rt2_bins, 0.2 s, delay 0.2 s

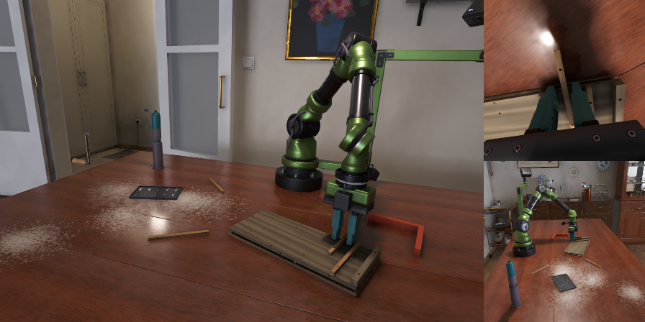R 387 158 31, 1 0 -100, 37 93 1, 23. Camera 1030 119 371, -91 -30 -27, -32 95 3

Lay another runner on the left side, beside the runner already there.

0 128 128 128 128 128 128 202
